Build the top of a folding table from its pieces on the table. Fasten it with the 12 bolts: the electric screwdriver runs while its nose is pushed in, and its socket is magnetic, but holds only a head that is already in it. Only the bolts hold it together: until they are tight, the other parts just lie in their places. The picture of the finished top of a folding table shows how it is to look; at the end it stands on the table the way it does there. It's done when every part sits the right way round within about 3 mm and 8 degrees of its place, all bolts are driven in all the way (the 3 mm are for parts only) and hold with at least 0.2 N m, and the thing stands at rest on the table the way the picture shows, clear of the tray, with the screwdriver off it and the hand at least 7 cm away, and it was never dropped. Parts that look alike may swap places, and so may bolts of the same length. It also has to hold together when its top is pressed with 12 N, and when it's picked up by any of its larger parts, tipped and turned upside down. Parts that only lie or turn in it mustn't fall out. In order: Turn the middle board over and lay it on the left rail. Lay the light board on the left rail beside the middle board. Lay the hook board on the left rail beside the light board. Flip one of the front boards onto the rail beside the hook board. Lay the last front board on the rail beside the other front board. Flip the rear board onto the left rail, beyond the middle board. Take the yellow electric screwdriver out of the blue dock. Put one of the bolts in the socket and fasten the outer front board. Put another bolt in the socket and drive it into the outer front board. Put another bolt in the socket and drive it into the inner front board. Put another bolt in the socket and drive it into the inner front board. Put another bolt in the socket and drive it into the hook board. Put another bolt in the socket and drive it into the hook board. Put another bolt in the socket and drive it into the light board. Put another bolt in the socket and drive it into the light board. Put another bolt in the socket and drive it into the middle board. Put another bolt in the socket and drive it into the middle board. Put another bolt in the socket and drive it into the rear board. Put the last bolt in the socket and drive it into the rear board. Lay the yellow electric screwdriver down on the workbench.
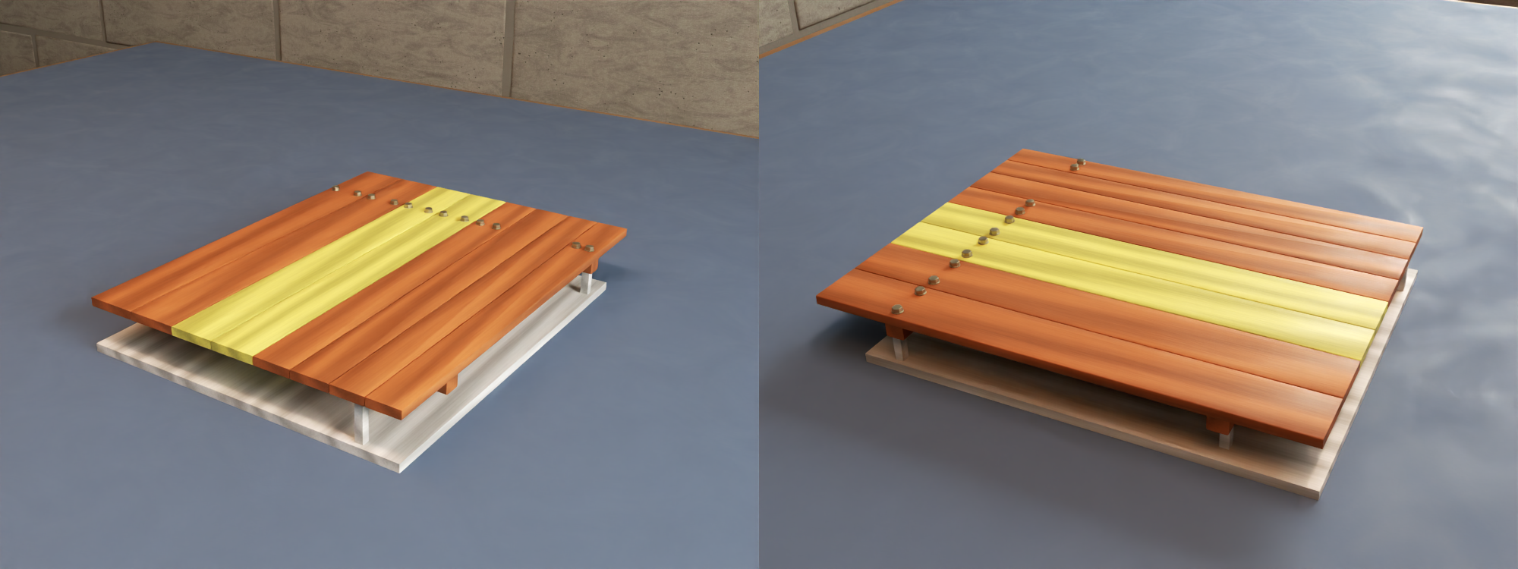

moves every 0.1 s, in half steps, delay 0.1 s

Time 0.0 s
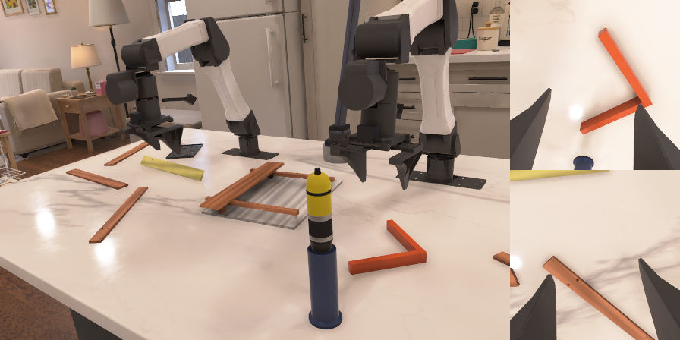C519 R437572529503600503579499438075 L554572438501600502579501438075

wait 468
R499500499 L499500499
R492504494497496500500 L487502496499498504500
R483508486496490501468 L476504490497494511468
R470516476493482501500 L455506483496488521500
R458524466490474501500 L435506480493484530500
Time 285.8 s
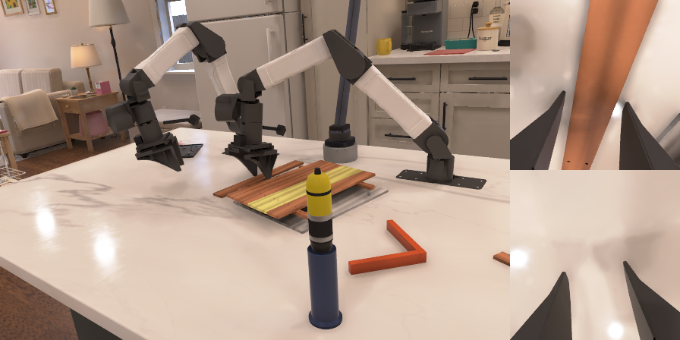C519 R441588545525597499498500400049 L499598527498599484567490426051

hold
L503496500500502500495
hold
L501498496500500500495
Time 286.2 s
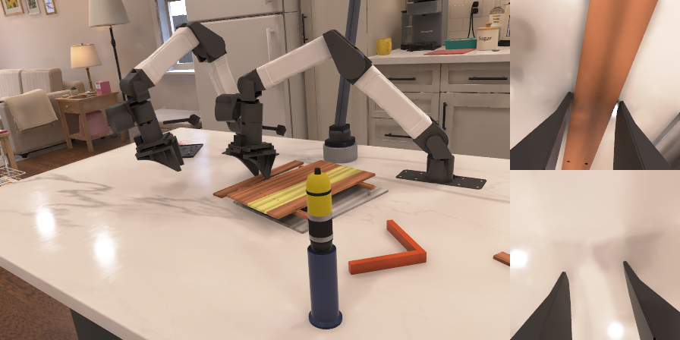C519 R441588545525597499498500400049 L499598527497599484567490426041

hold
L503498500499500499495
hold
hold
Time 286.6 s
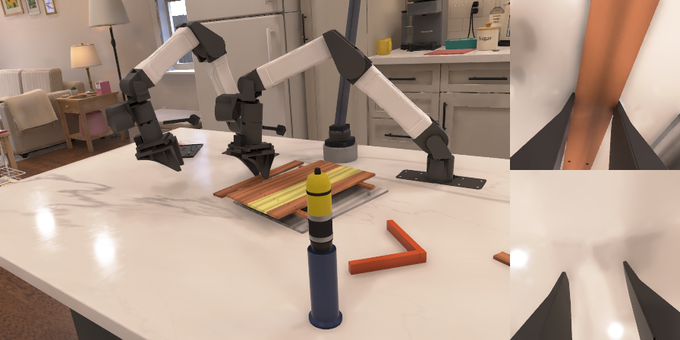C519 R441588545525597499498500400049 L499598527498599484567490426035

hold
L500498500500500500495
hold
L500498497
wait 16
L500494500
L501486499
L500474494
L500462492
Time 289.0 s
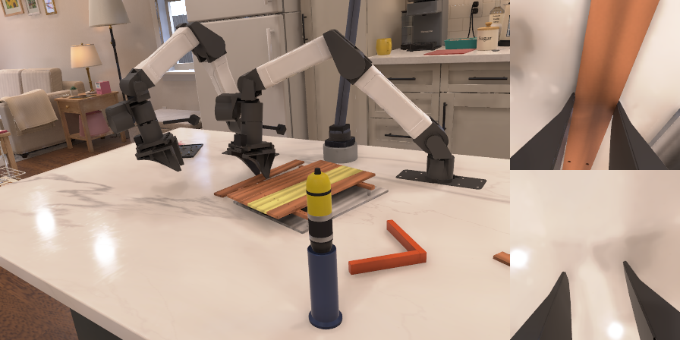C519 R441588545525597499498500400049 L500597527498599484567489427034

L503448480501502501500
L507434465
L513426448501500501500
L518424434504500501500
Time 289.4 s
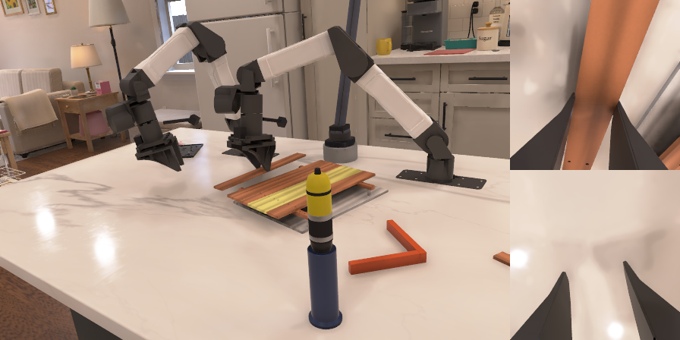C519 R441588545525597499498500400049 L501590523500599484566489426034

L527432422504502501500
L535444414504504501500
L545460409504504499500
L551476407504504499500
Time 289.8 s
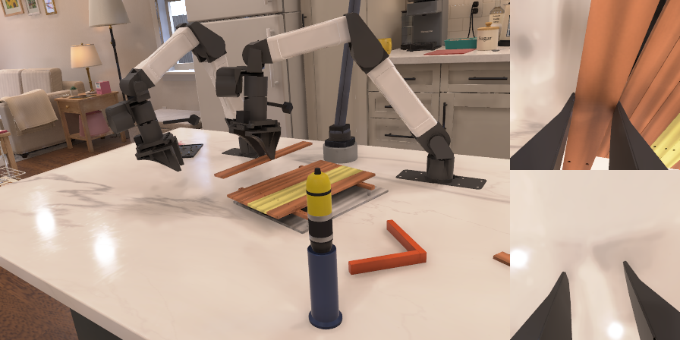C519 R441588545525597499498500400049 L505578508499599486566490425034

L554492409506504500500
L558504411
L564516416504504501500
L569522422504504501500
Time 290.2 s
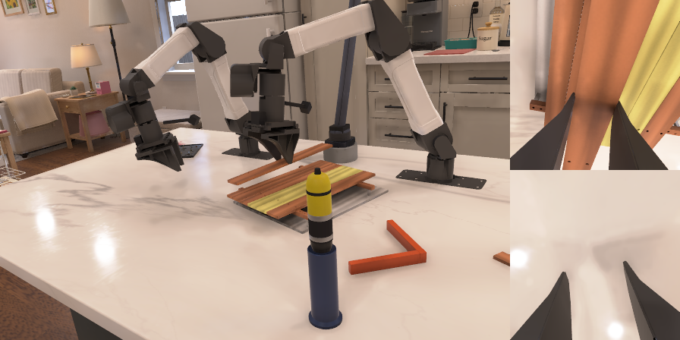C519 R441588545525597499498500400049 L515577490500599489564492424034

L573526429504504501500
L575526433504504504500
L571522443
L564516456503504503500
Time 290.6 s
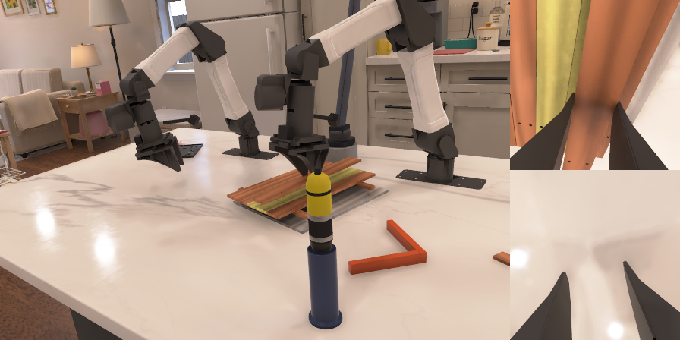C519 R441588545525597499498500400049 L529583475499600491563494422034

L548512469
L534506480503502503500
L520502489
hold
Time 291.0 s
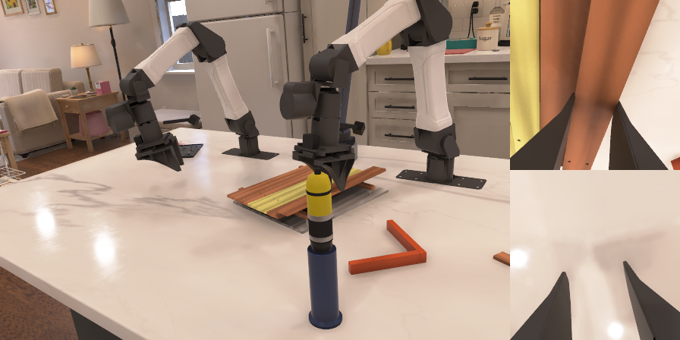C519 R441588545525597499498500400049 L539586468498600493562496421034

hold
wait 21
L499500499
L497506500
L497512503
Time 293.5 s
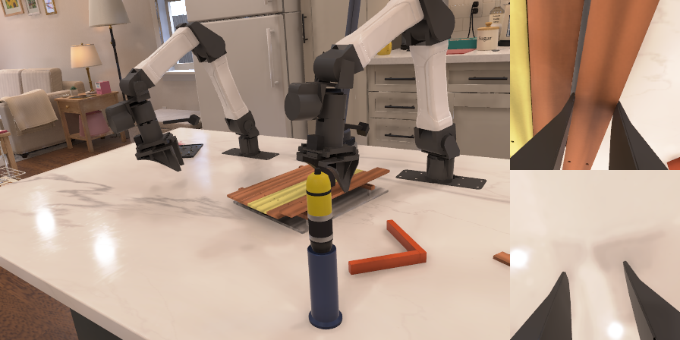C519 R441588545525597499498500400049 L541586467498600493562496421034

L497512503
L499512501
hold
L497504503
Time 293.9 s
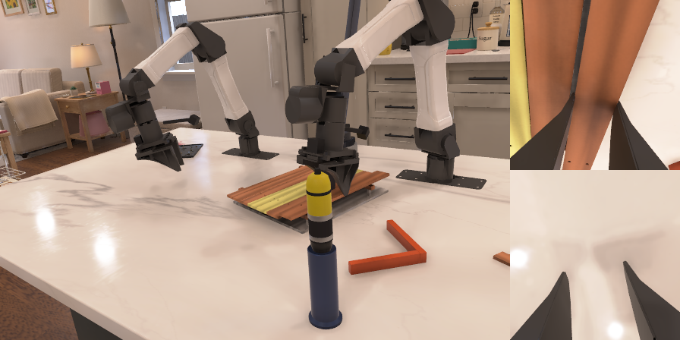C519 R441588545525597499498500400049 L540588467497600493562496421034

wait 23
L497504503
L494504506
L494504506
L496504504
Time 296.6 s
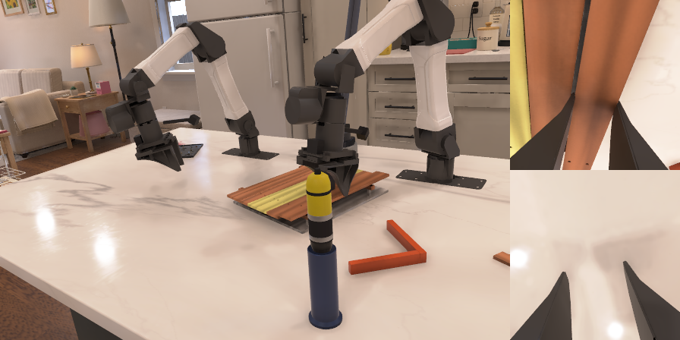C519 R441588545525597499498500400049 L540588468497600493561496421034

L496504501
L496506501
hold
hold
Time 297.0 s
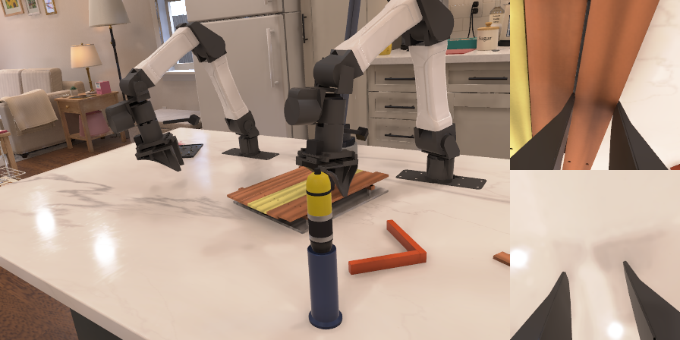C519 R441588545525597499498500400049 L540589468497600493561496421034

L497504503500500500515
L497504503500498500510
hold
hold
hold
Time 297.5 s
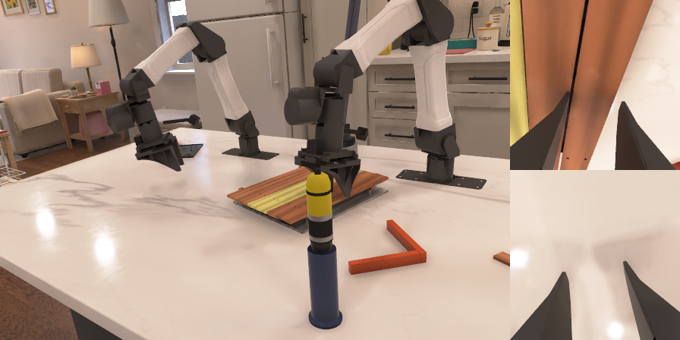C519 R441588545525597499498500400049 L540589467498600492562495422044

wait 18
L494504506504500501525
L493504507507500504500
L493502510511500508500
L492500511517500514500
L493496510518498516500
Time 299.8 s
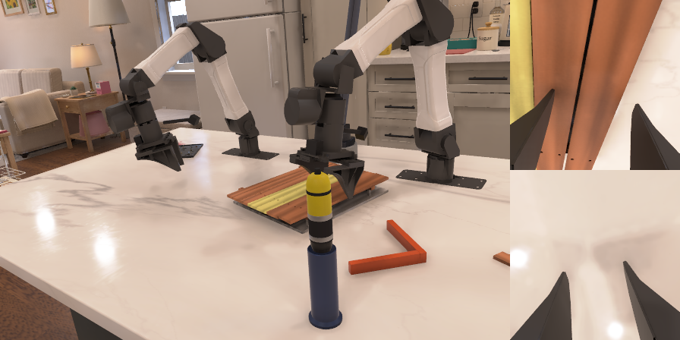C519 R441588545525597499498500400049 L539589469496600496562499422069

L492496508517498514500
L493500507513498513500
L493502507508500508500
L493502507
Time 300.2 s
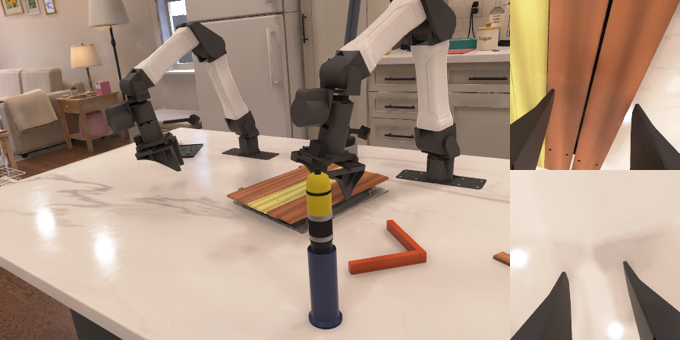C519 R441588545525597499498500400049 L538589470487599507563514423069

L490500507
L490500507500500503500
L489500508
L490500507
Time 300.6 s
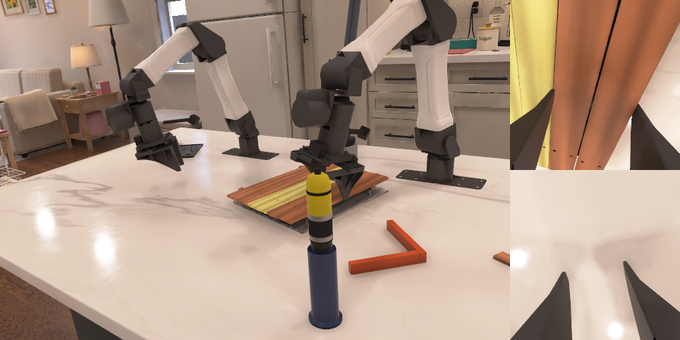C519 R441588545525597499498500400049 L537589472486599509562516424069

L490500507501500504500
hold
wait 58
R500496497499498501500 L492498506
R501496490494494503500 L493496504501500504500
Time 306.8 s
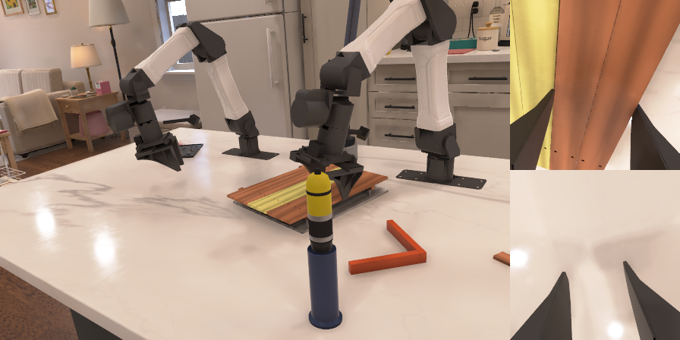C519 R441588545525597499498500400049 L537589472486599508562516423070

R503496483487488504494 L496490501
R507492470482480507500 L499480496501498501500
R513490459475474509500 L500470483501494501500
R517488449466468511496 L503464463499488501500
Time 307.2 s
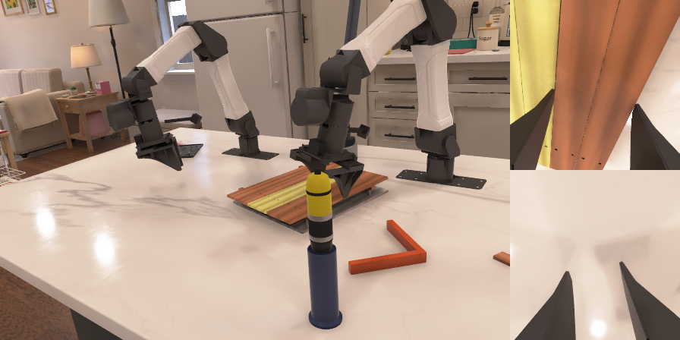C519 R442587541522597493508491401043 L537587471486599508563515424069

R518486442460462514500 L507466445497482500500
R520484441458458514500 L511472432497476497500
R524480439458456514500 L514482418497470494495
R528476441458456517500 L521492405499464493500
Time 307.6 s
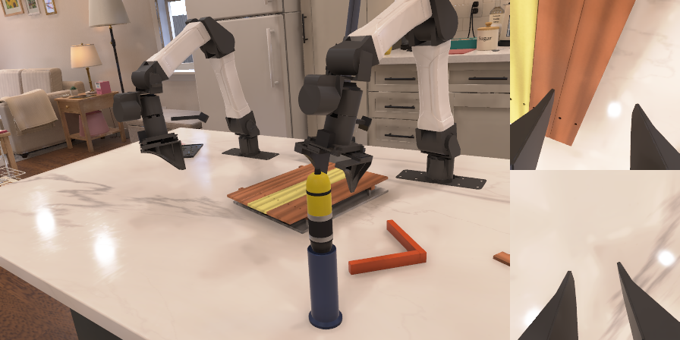C519 R445585530518594473535468412039 L539581460486599504573513433069

R530474442458456517500 L530496400499460493500
R531470443459456518500 L538498397497458492495
R532468445459456518500 L545498395497458492500
R538466448458456520500 L551500395496460493495
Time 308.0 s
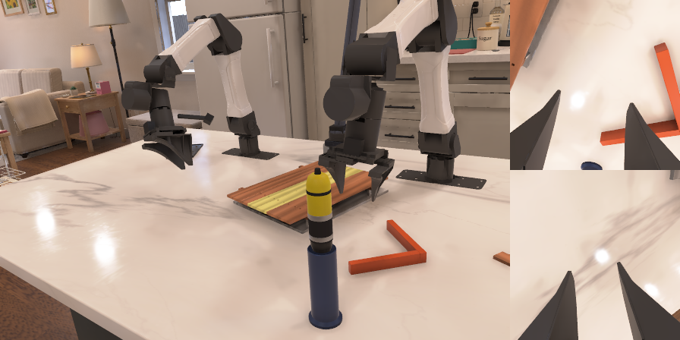C519 R451580518519586453563452439039 L544580440490600499589508455059

R540466452458456520500 L558504400496460493500
R542464452458456520500 L565506404499460493495
R544462453459456518500 L572508408499460493500
R547460459458456520500 L579510412499462493495
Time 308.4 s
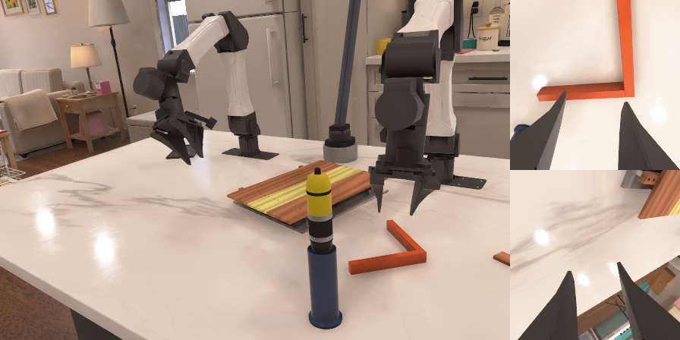C519 R458573509525573436583450475039 L555580420495600495598504481049

R548458463458458520500 L585512418499462493500
R551456466456458521500 L589514422499462493495
R552454470456458521500 L592516431500462492500
R555452473456458521500 L595518439500462492500
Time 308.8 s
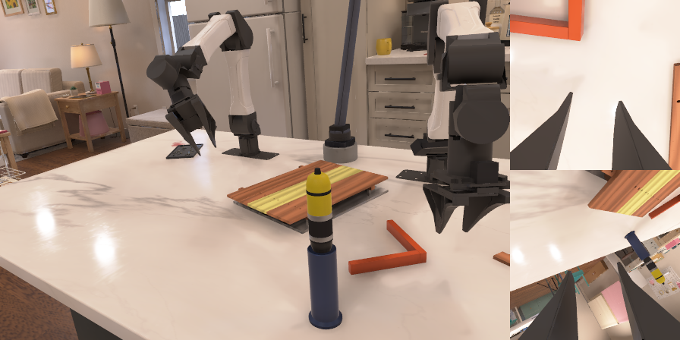C519 R468565501536557426591461514039 L572582405502600493600499507039

R557450477456460521500 L596518446499462493500
R559448480456460521500 L598516450499464493500
R559446486456460521500 L590516457500468494500
R558446490453460521500 L578512467500474494500
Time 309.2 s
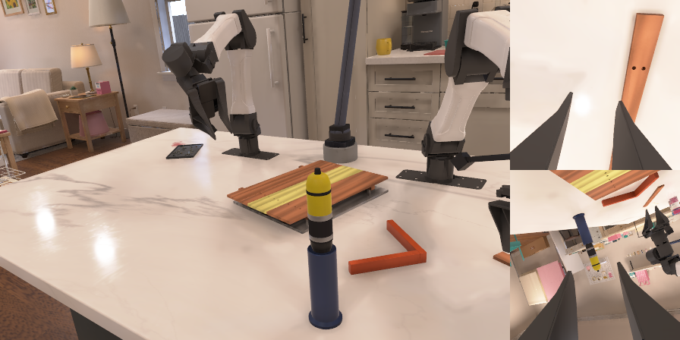C519 R479556497550541424586483548039 L590585394508600494595494532039

R561446496452462520500 L561508479499480496500
R565444497452462520500 L545508483499484496500
R568444503452462520500 L528510491500490497500
R565448508452464520500 L514510494
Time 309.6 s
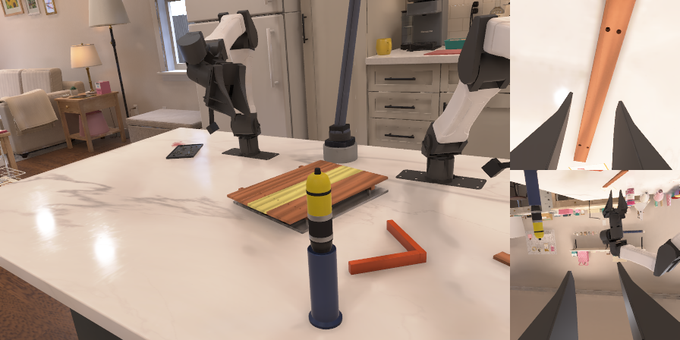C519 R491545496565525429571513569039 L601586390511599495589492544039

R565450517451464518500
R565448520451464518500
R564446524451464516500
R565446528449464517500
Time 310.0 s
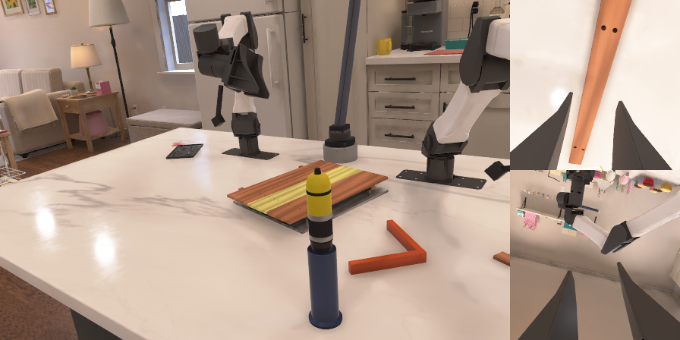C519 R504535499579512440549545574039 L602586390511599495589492544039

R562450534449466514500
R559452537451468513500
R552458538455472511500
R545464534462476510500
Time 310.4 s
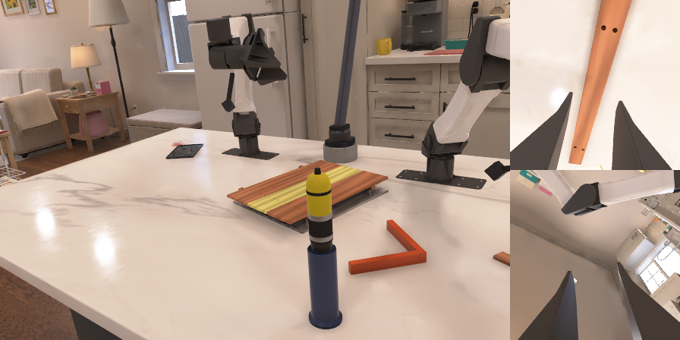C519 R516525505590503457528573563039 L602586390511599495589492544039

R537474528469480509500
R527482521477486506500
R516488516486490503500
hold
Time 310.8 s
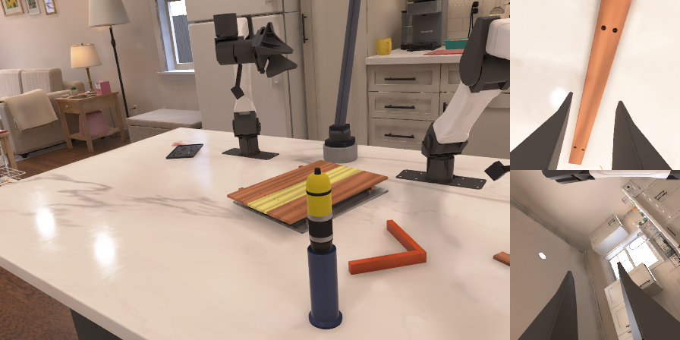C519 R522520510595500468517584551039 L602586390511599495589492544039

hold
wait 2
R504498504
hold
hold
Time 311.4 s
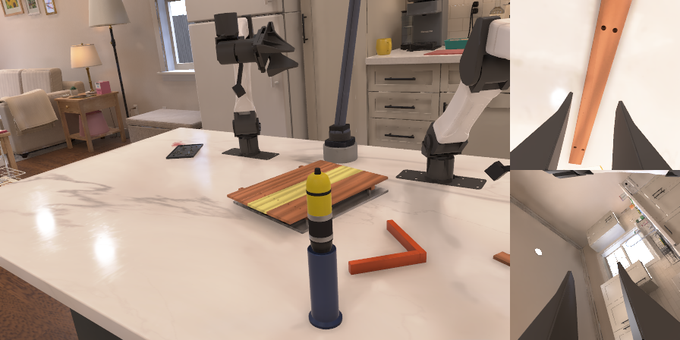C519 R522520510595500469516585550039 L602586390511599495589492544039

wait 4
L503510503
L503518503
L506524503
L504534499
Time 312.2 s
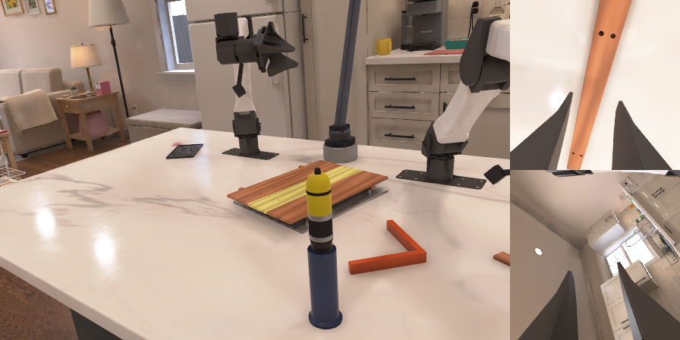C519 R522520510595500469516585550039 L601588390511599495589492544039

L504542499500498500500
L506542500500498500500
L504538501
L503528503
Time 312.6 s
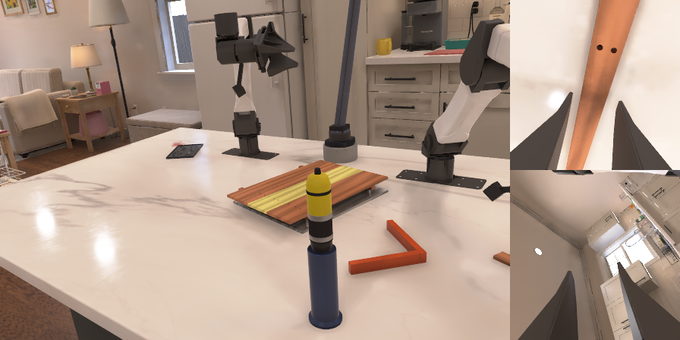C519 R522520510595500469516585550039 L602595390511599494589493545039

L501516501501498501494
L501510501
L501506499500500500494
hold
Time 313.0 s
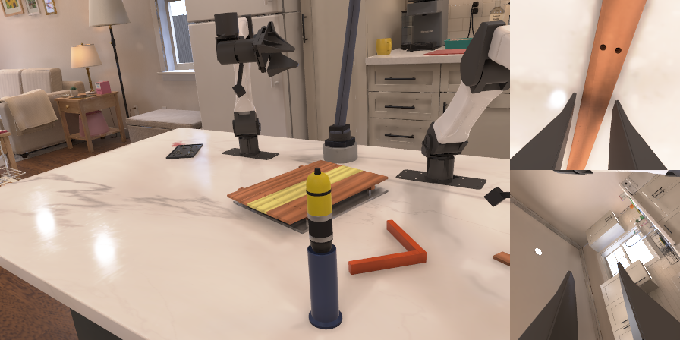C519 R522520510595500469516585550039 L602597390511599494589493545028

L503504500500498500494
hold
L500504500501500501494
hold
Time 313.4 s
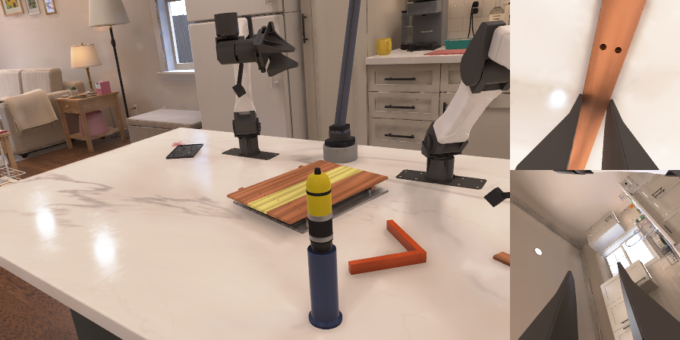C519 R522520510595500469516585550039 L602597390511599494589493545023

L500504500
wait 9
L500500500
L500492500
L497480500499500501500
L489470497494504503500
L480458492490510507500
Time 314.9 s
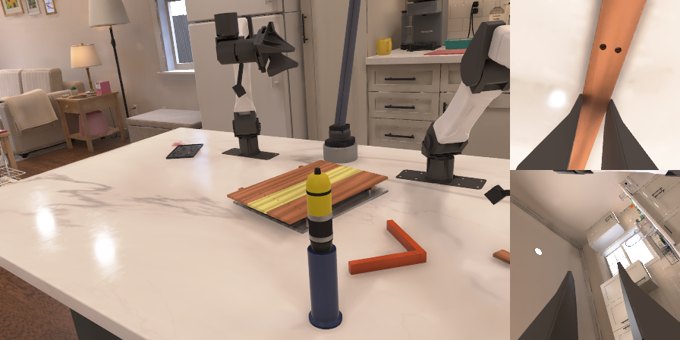C519 R522520510595500469516585550039 L601596390511599495589493545022

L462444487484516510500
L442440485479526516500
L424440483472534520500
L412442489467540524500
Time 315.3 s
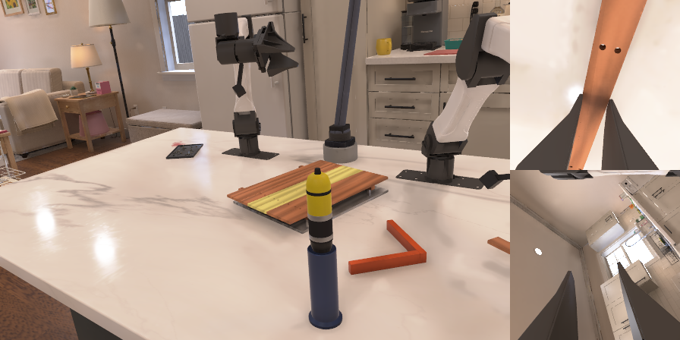C519 R522520510595500469516585550039 L595588388504599486593502536023

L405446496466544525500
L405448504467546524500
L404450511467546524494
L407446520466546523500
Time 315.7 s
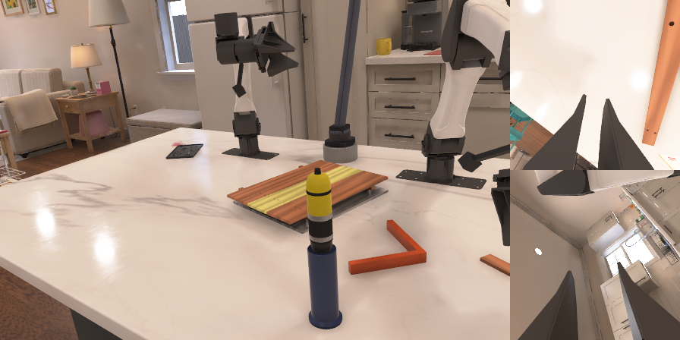C519 R522520510595500469516585550039 L577578386480592465597523504017

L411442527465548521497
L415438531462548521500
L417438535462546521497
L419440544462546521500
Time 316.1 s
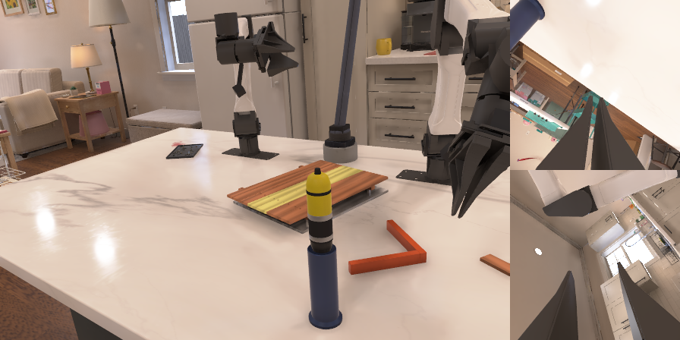C519 R522520510595500469516585550039 L559568390454577455588533467006

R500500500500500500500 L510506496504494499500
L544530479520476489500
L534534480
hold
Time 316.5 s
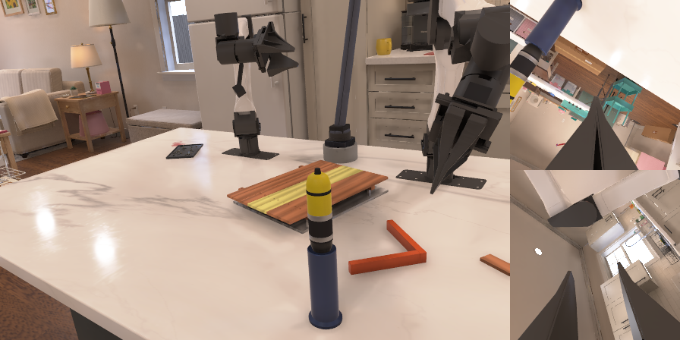C519 R522520510595500468517585550039 L556563391449571452585534459000

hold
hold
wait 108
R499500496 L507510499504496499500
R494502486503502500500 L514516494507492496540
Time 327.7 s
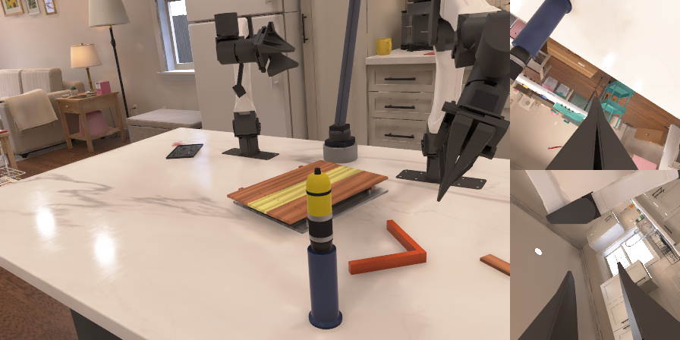C519 R522520510595500469516585550039 L557565391450573453585533460000

R489506472507504499500 L527522490511486492500
R477508458510506496500 L540528483514478489500
R466512443514510494500 L557534477520468486500
R459516431516512493500 L569542473524460482500
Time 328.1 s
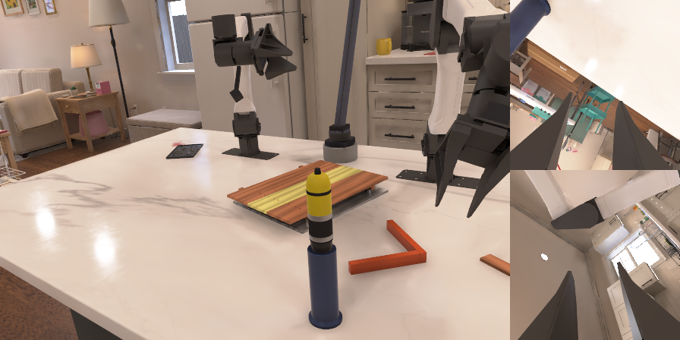C519 R519522504594500466520581555039 L562569389459579454591531472040

R452522421520514491500 L582548472527454476500
R446528415520514491500 L589552476528452472500
R441532412521514490500 L595552482528450472500
R438536415521514490500 L593550486525452472500
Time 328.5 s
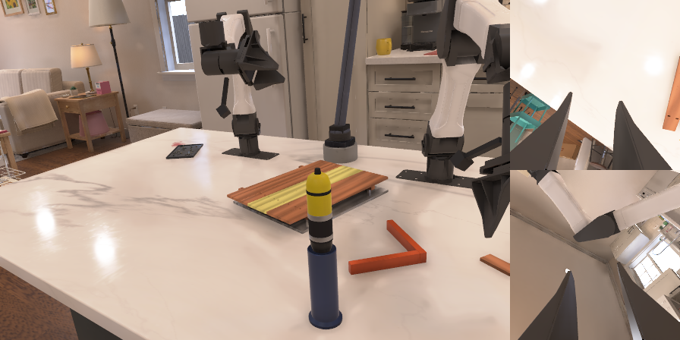C519 R510527488590500457529572563039 L578578384487592462598517507040

R433542419520516489500 L585544491523458475500
R433546422518516490500 L574536494517466477500
R433552428518514490500 L561528499513474482500
R436552436517514489500 L542520500507480487500
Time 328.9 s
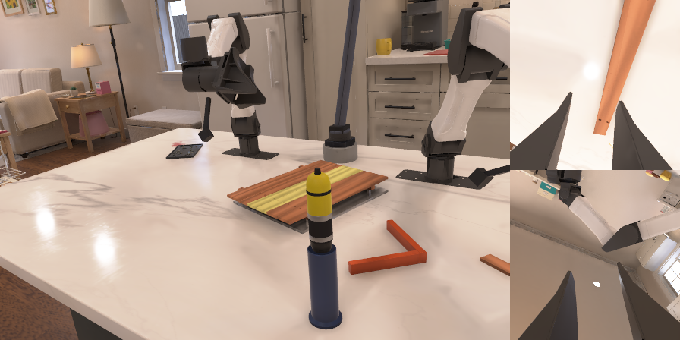C519 R497535473586501449541560569039 L594586383511596476594497534040

R441548446516512490500 L525514497504488493500
R446542452513512493500
R458532460508510494500
R470524473506506494500
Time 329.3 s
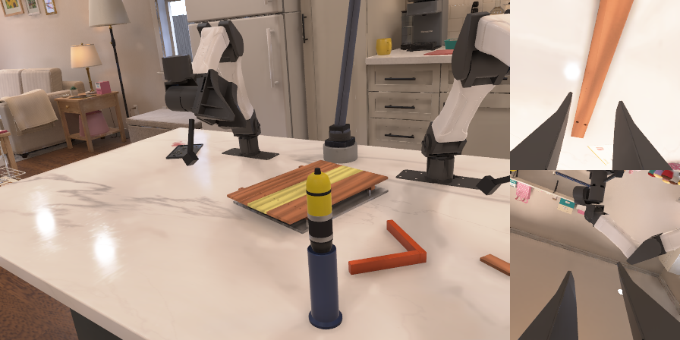C519 R486544463582501442550550571039 L598587382517596479591493540040

R482514484503504497500
R489506492
hold
hold
